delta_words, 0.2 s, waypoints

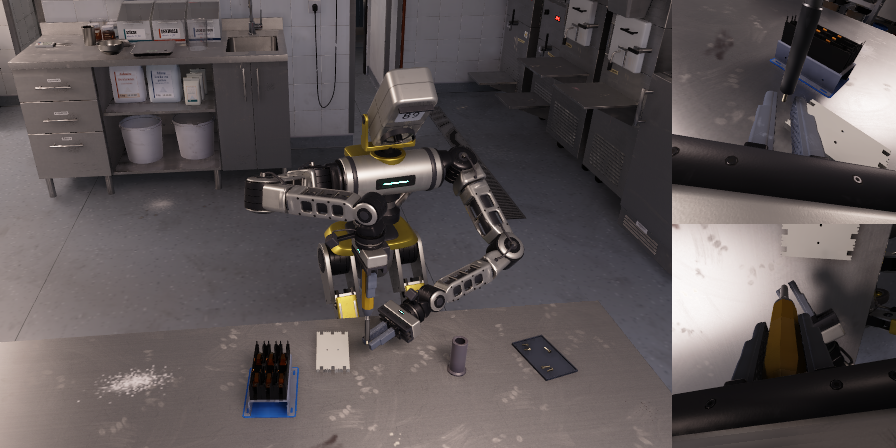R 74 852 1211, 0 100 0, -30 0 95, 30. L 84 1020 1220, -79 22 -58, -59 0 81, 15. Base. Camera 1864, 0 49 87, 100 0 0

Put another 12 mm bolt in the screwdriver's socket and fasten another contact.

R left 1 up 3 close 30 L right 2 up 1 away 1 tipaway 0 B500500500
